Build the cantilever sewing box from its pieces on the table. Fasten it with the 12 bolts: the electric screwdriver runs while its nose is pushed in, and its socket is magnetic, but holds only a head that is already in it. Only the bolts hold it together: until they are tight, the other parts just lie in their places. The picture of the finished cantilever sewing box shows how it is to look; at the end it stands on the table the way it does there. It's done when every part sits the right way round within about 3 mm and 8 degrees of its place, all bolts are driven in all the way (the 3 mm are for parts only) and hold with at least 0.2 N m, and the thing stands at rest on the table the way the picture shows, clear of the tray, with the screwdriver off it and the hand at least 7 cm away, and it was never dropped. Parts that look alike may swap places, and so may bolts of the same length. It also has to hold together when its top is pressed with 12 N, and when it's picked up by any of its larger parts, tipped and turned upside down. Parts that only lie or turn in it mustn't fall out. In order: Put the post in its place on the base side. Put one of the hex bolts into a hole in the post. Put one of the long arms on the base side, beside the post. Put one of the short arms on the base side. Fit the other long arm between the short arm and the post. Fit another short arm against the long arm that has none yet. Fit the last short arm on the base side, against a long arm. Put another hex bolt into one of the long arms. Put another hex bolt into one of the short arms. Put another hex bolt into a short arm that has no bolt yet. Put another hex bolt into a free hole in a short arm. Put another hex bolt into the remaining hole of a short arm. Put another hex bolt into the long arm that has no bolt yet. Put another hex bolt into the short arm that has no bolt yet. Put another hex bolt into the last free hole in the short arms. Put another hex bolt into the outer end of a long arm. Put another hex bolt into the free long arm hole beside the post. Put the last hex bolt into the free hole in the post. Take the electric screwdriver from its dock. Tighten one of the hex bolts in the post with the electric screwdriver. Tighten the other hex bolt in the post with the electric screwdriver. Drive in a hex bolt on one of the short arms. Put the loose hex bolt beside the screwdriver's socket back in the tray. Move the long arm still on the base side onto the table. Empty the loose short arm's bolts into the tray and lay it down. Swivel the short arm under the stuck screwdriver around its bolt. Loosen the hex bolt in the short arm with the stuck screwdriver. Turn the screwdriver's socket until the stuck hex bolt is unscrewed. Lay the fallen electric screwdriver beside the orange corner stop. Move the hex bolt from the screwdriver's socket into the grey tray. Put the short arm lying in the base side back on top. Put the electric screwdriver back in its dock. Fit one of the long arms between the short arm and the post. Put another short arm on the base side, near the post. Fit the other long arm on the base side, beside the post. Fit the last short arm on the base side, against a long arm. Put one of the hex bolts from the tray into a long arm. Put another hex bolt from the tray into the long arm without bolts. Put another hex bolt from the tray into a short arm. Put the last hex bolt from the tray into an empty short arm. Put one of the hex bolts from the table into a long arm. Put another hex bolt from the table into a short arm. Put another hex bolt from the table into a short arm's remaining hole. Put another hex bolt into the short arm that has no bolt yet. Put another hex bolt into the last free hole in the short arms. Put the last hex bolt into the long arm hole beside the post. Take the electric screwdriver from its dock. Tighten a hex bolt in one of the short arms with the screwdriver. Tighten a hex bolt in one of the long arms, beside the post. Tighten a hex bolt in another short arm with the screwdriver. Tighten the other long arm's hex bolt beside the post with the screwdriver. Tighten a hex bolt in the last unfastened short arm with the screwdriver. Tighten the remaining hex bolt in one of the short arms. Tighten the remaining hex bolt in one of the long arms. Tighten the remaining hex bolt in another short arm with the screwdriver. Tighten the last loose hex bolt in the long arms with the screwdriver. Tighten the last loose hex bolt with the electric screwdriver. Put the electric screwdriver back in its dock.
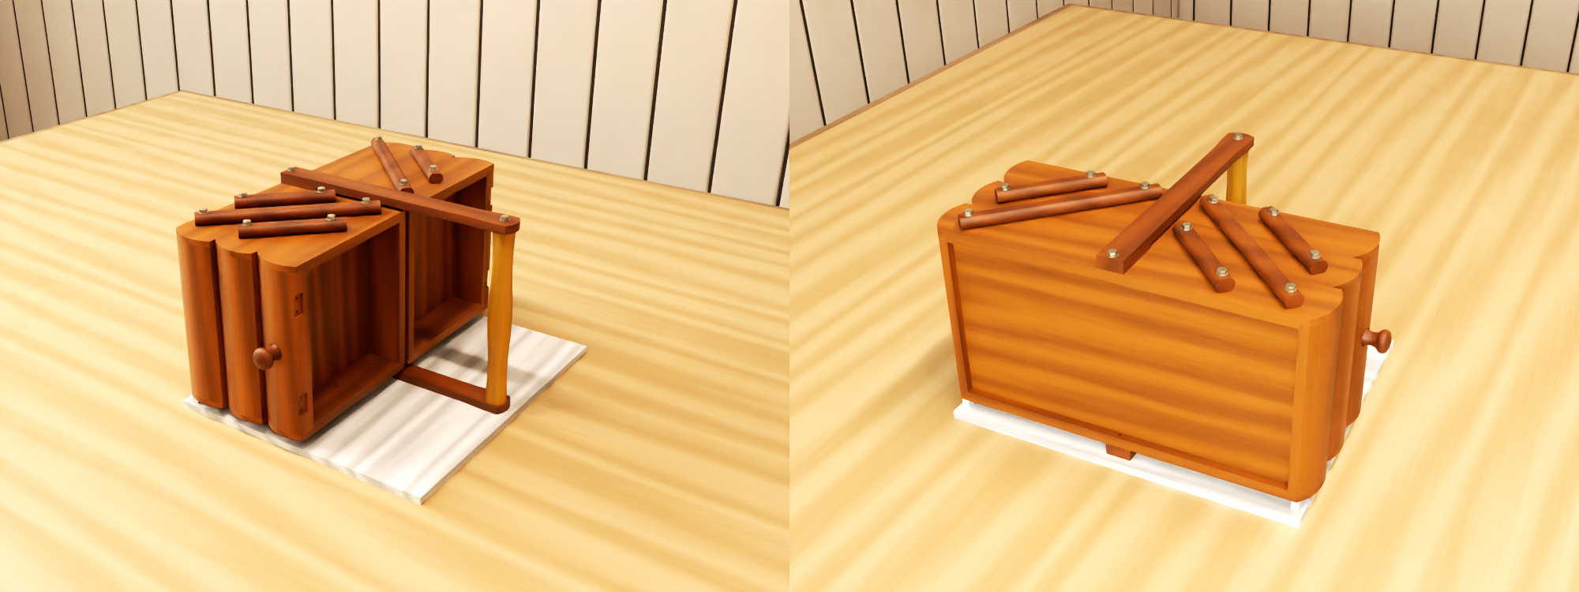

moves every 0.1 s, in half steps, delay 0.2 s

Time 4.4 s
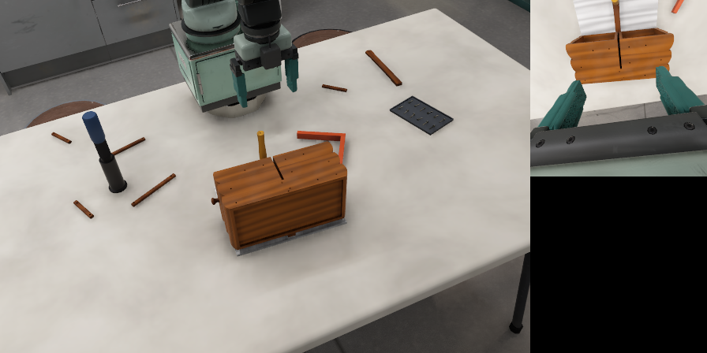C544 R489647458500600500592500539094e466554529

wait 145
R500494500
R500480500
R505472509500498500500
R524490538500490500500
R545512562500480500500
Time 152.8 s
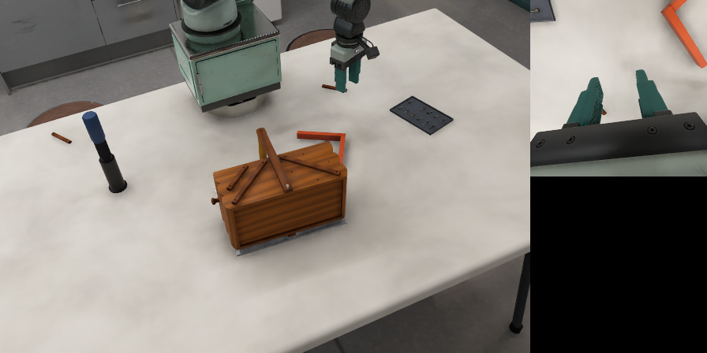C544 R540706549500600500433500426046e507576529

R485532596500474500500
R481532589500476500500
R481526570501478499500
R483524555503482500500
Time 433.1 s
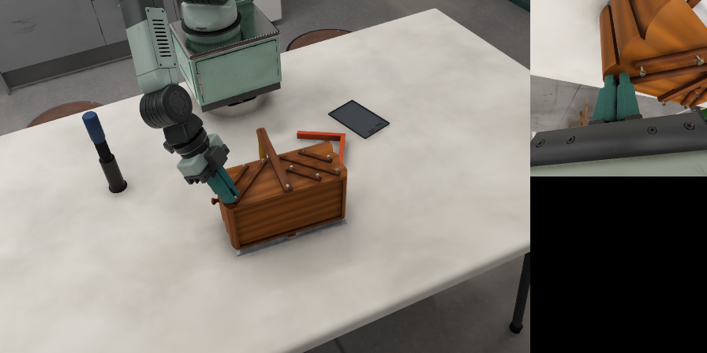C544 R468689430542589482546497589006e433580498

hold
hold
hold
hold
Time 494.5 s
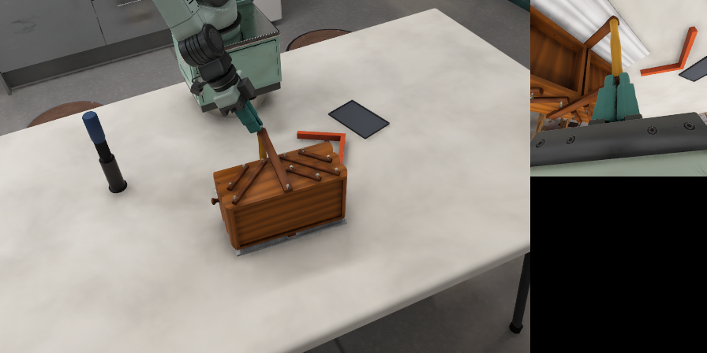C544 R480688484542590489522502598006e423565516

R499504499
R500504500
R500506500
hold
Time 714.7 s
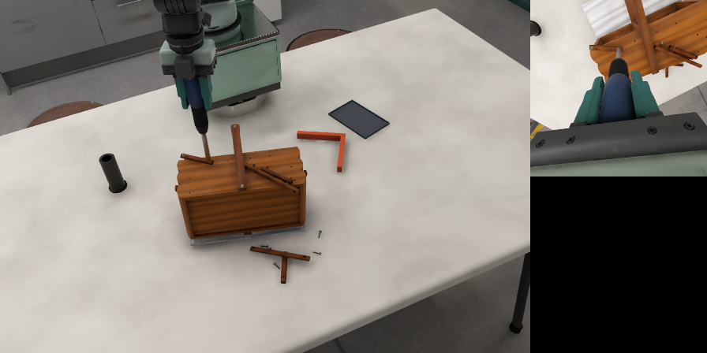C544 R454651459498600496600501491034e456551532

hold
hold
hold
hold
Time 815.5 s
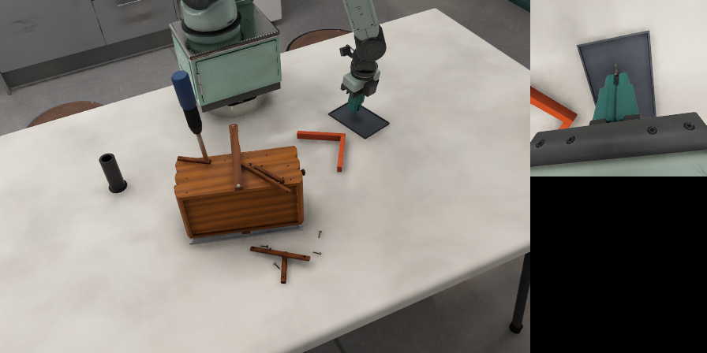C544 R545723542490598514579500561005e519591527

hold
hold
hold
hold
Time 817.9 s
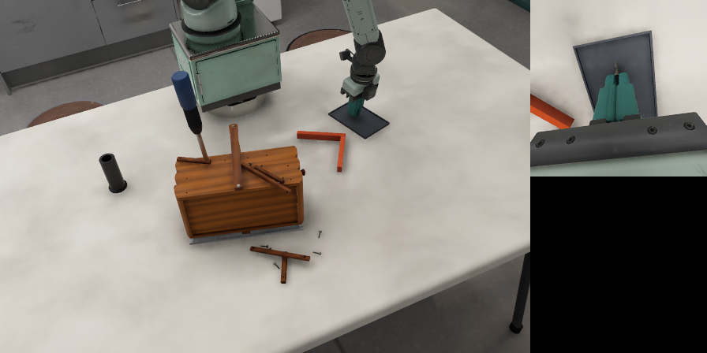C544 R545727542490598514579500561008e520594527

R500496500
R500484500
R500470500
R500462500
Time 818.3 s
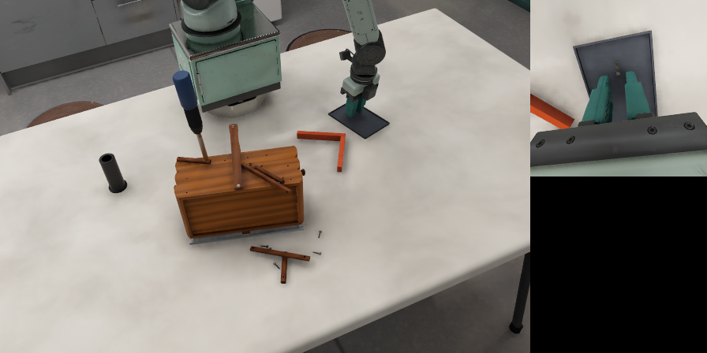C544 R545726542490598514579500561022e519592527

R500458500
R500466500
R500476500
hold
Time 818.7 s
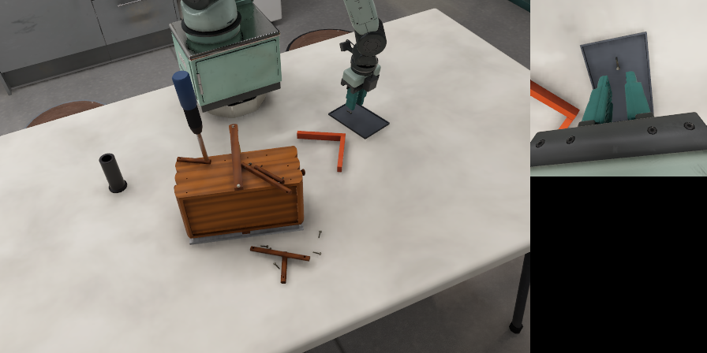C544 R545717542490599514579500561022e516586528

R500498500
hold
hold
Re509494519
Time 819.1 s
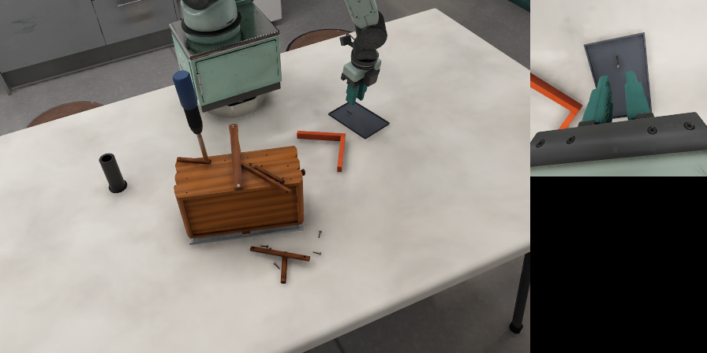C544 R545715542490598514579500561022e515585528

hold
hold
hold
hold
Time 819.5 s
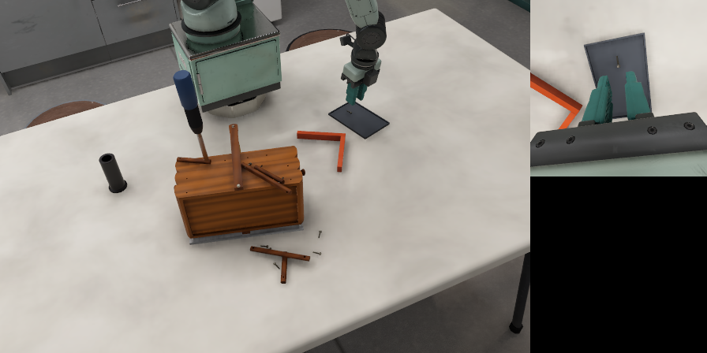C544 R545715542489598514579500561022e516584530

hold
hold
hold
hold
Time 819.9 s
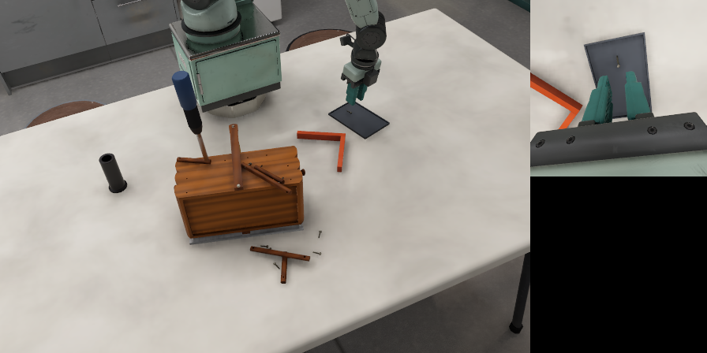C544 R545715542490598514579500561022e516584530

hold
hold
hold
hold
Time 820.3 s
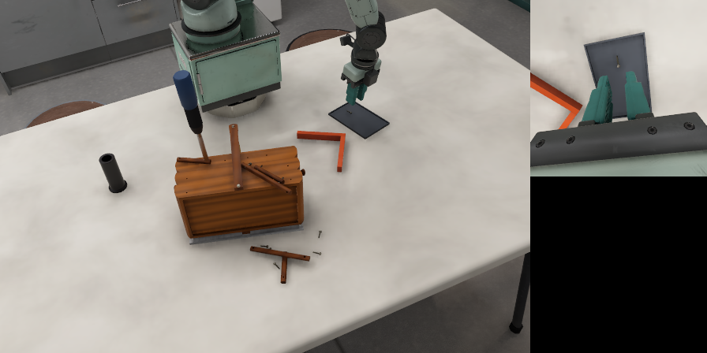C544 R545715542490598514579500561022e516584530

hold
hold
hold
hold
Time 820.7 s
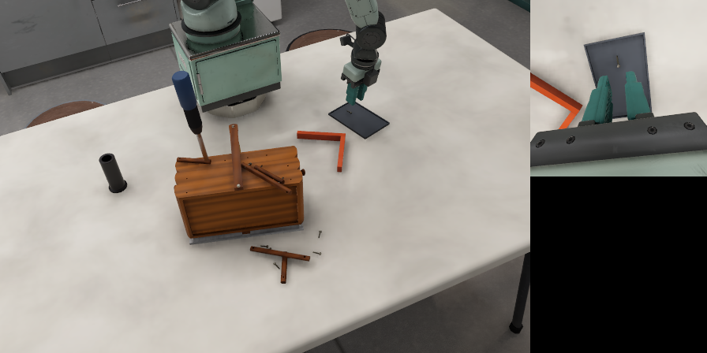C544 R545715542490598514579500561022e516584530

hold
hold
hold
hold
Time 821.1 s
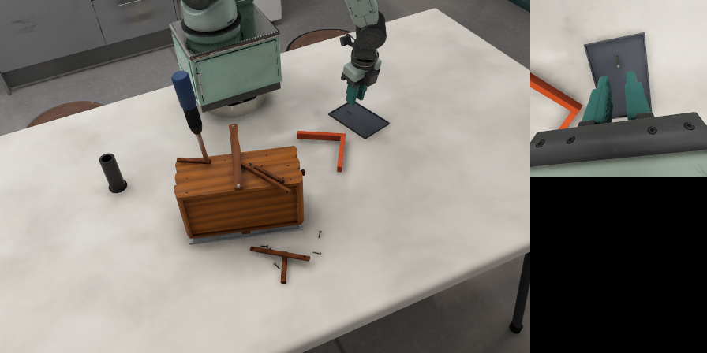C544 R545715542490598514579500561022e516584530

hold
hold
hold
hold
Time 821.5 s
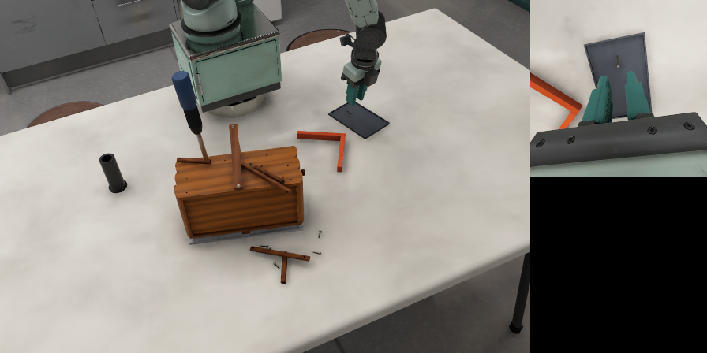C544 R545715542490598514579500561022e516584530

hold
hold
hold
hold
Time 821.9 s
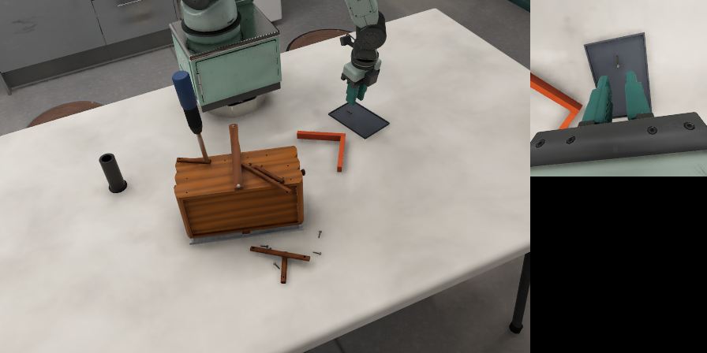C544 R545715542490598514579500561022e516584530

R500490494
R499476484
R496468460499498499500
R492466433499496499528
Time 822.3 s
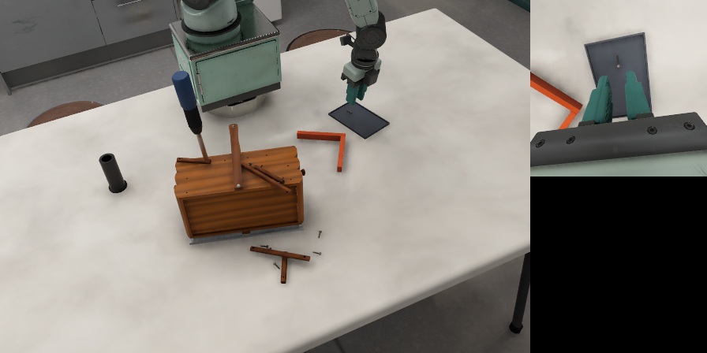C544 R545714541490599514579500561022e514582530

R487464416497494497500
R481460406496494498500
R472460406496496498500
R465462410497496497500
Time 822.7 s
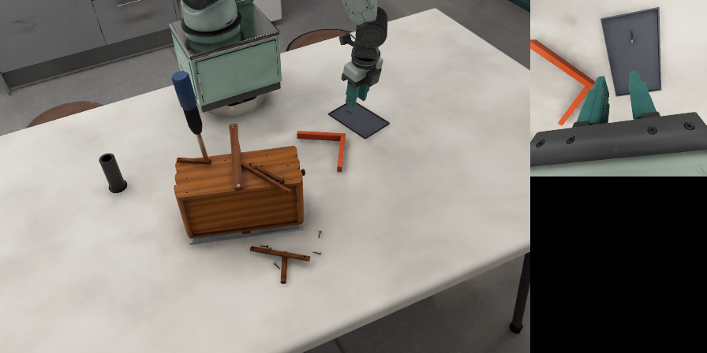C544 R543706526491599512577500564044e505578523

R458462417497494497500
R449460419496494498500
R442460423496494498500
R436460429
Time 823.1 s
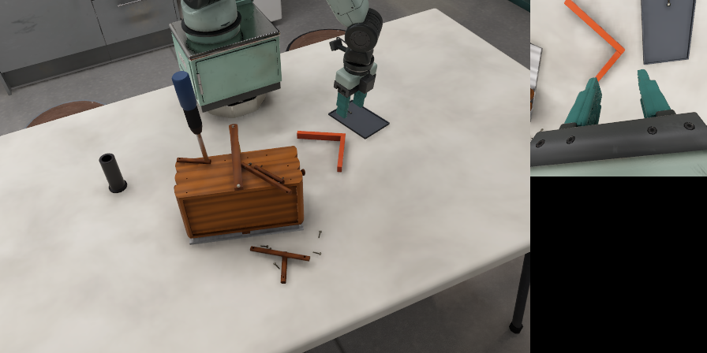C544 R535697506493599509575499567050e492572517

R433460434499496499500
R430458434497494497500
R433460437497494497500
R432462433496494498500
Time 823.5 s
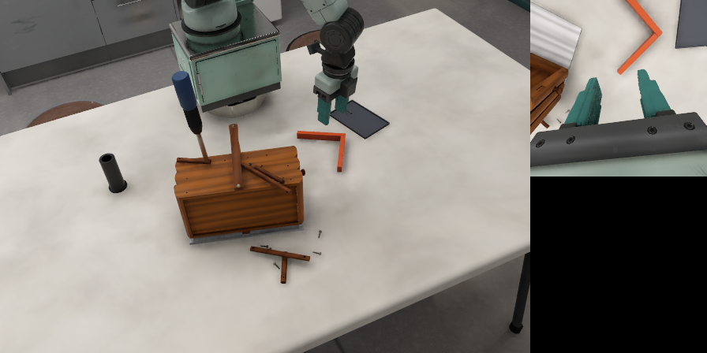C544 R521688490494600507572499569050e478567515

R433466426496494498500
R436474420497494497500e445500483
R443482416496494496500
R444486410497494497500
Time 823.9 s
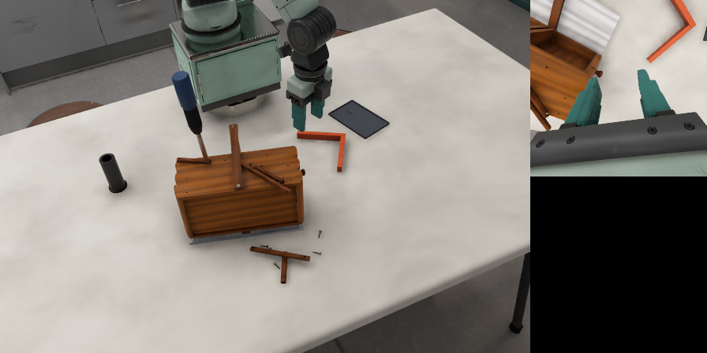C544 R506680475496600504569500573050e466565513

R448490412497494497500
R452492419496494498500
R456492429496496498500
R464492441497496497500
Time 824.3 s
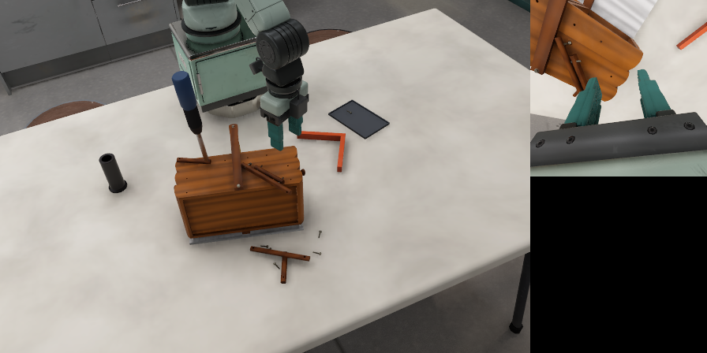C544 R494677455499600502565499576050e458569506

R476500460
R487508477
R496508490
R499504496
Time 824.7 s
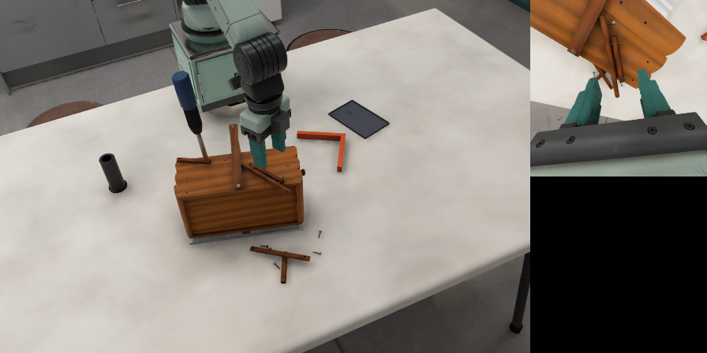C544 R488677444500600501563499578050e454573502

hold
hold
hold
hold
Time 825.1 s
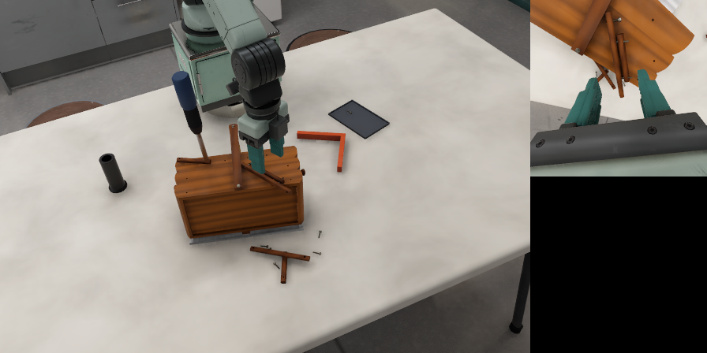C544 R487677443500600501563499577050e454573502

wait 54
R501502499499500499466
R509510492
R516516485500502500500
R521522478500504500500
R523524475500504500500
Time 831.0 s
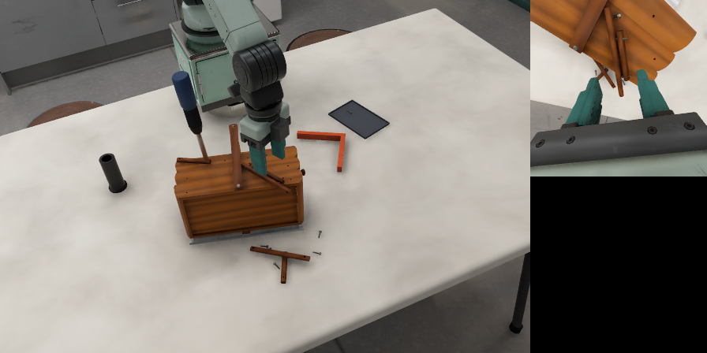C544 R489679442501600500564499577033e456575500

R523524475
R525522477499502501500
R518516484499504501500
R512512489
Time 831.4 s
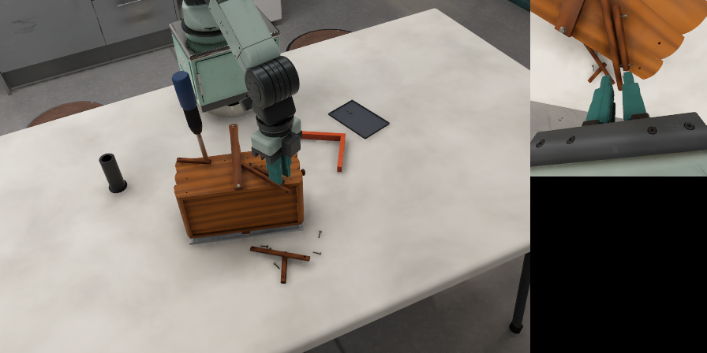C544 R494685436500600500565500576016e460582496

hold
hold
hold
hold
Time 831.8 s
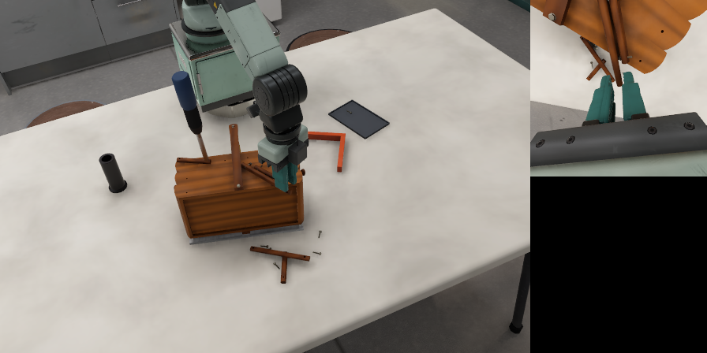C544 R496686435500600500566500575016e461584494

Re506498503
hold
hold
hold
hold
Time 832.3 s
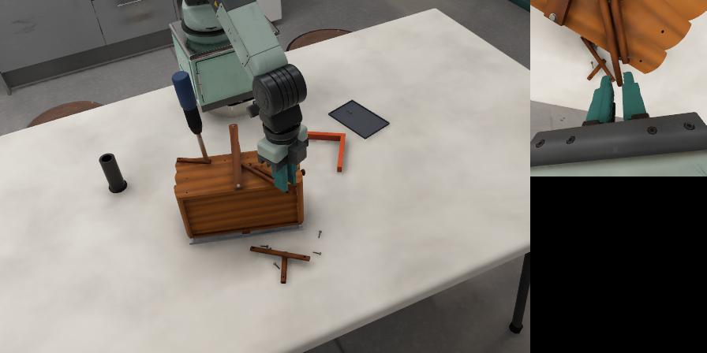C544 R496686435500600500566500575016e462583495

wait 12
R501502499
R501510499
R500516500
R497518500
R499516499
R500512500
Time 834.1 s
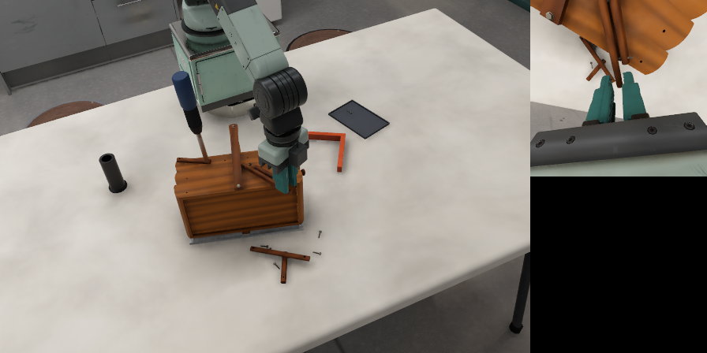C544 R496688435500600500566500575016e462585494

R500508500
R500506500
R500506500500500500494
hold
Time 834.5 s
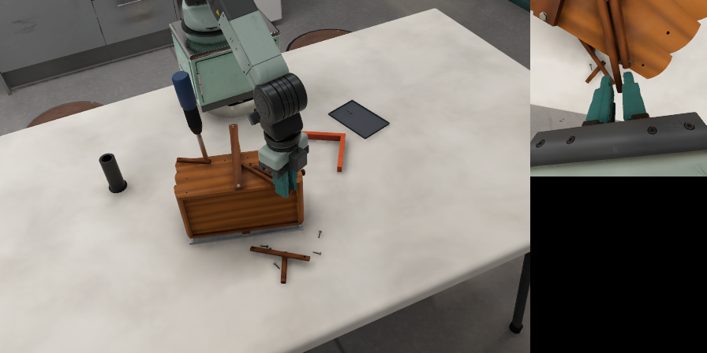C544 R496691435500600500566500575016e463586493

hold
hold
R500500500499500499495
R500500500499500499495
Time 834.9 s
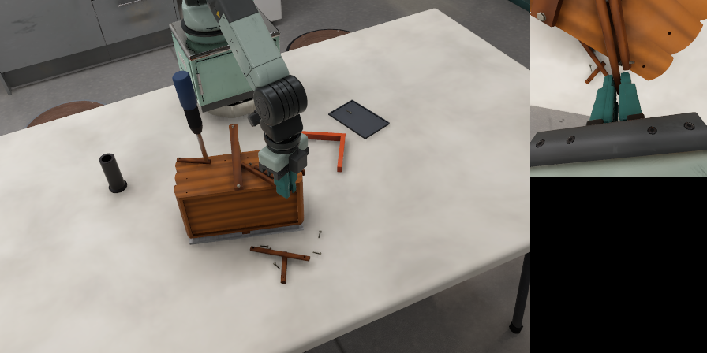C544 R496692435500600500566500575009e463586493

hold
hold
hold
hold
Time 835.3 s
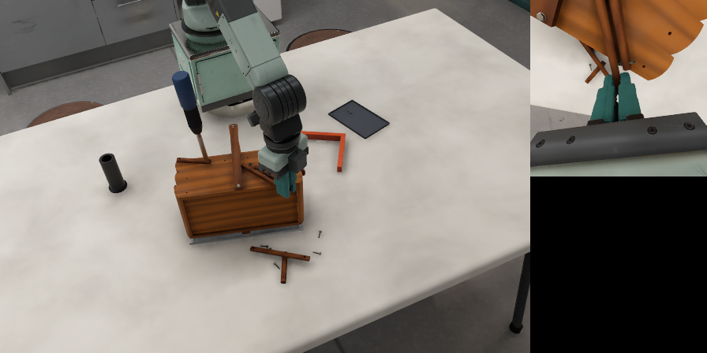C544 R496692435501600499566500575008e462586493

hold
hold
R499498499
R500498497
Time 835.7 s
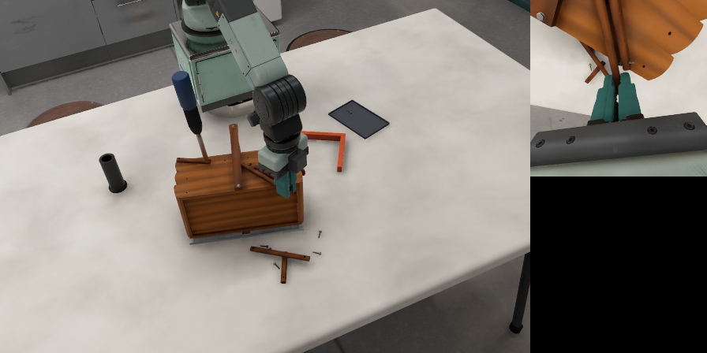C544 R496692435501600499566500575008e462586493

R500498494
R500500494
R500500494
hold
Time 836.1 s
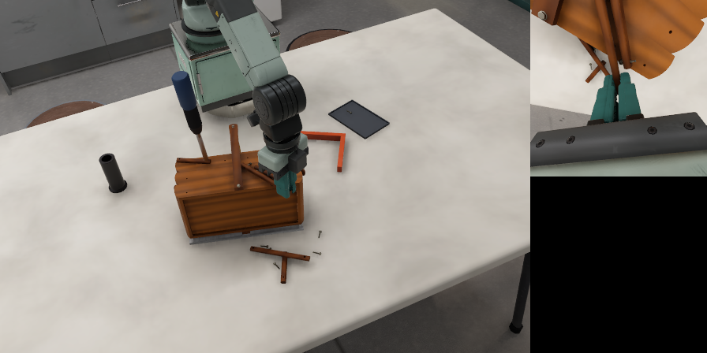C544 R496691434501600499566500575008e462586493

R500500497
R500500494
R500494494
R500488497
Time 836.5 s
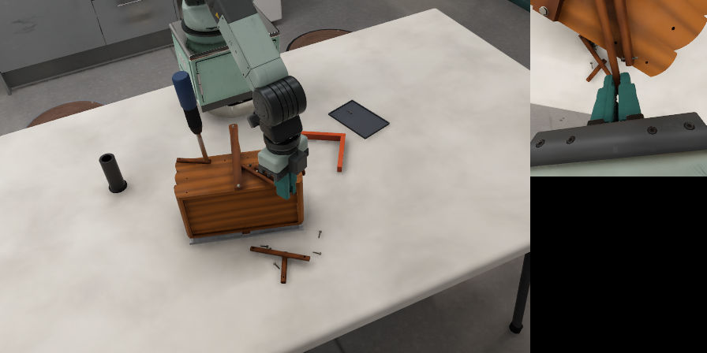C544 R496691433501600499566500575008e462587492

R500484500
R500482500
R500482500
R500480500
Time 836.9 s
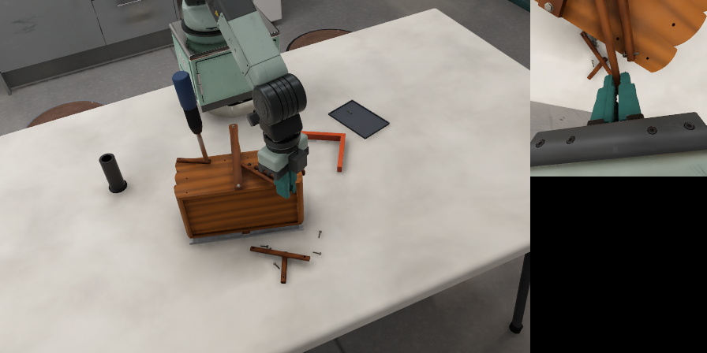C544 R496689433501600499566500575008e462586493

R500482500
R500484500
R500488500
hold
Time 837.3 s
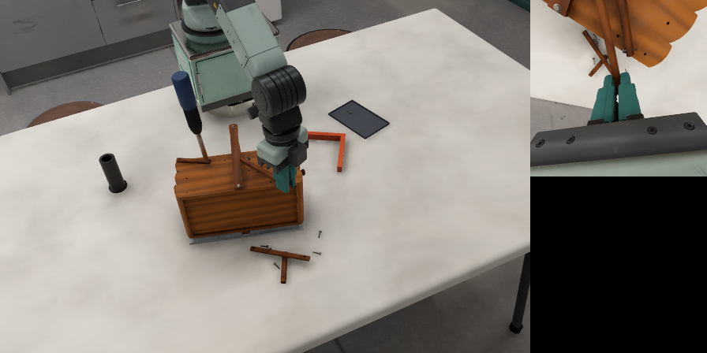C544 R496685433501600499566500575008e462584495

hold
hold
hold
hold
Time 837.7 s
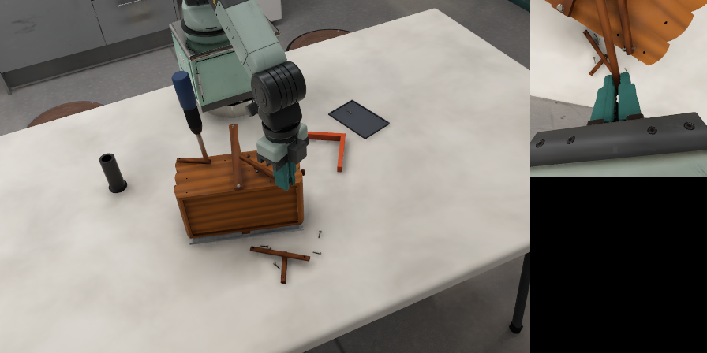C544 R496683433501600499566500575008e462583495

hold
hold
hold
hold
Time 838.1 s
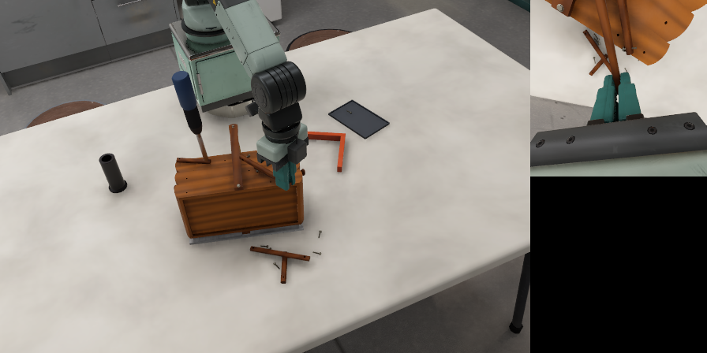C544 R496683433501600499566500575008e462583495

hold
hold
hold
hold
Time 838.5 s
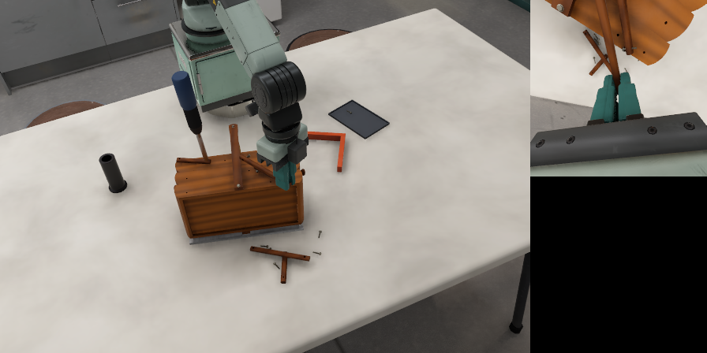C544 R496683433501600499566500575008e462583495

hold
hold
hold
hold
